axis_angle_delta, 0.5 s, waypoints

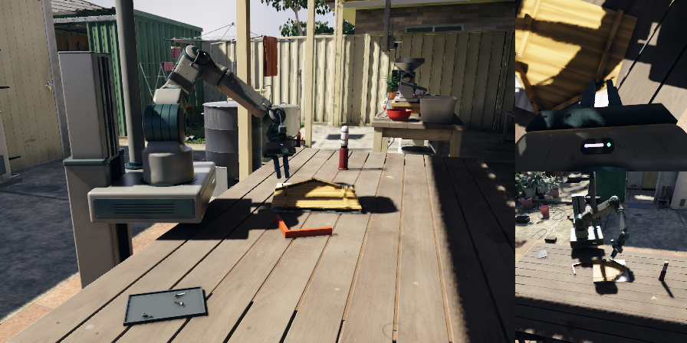R 405 266 72, 13 -47 -87, -95 -30 2, 20. Base. Camera 339 -1122 451, -2 97 -25, 100 2 -1

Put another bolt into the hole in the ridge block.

position: 9.0 -16.1 0.8; rotation: 0.56 0.75 0.35 28.3
base: 0.0 0.0 0.0
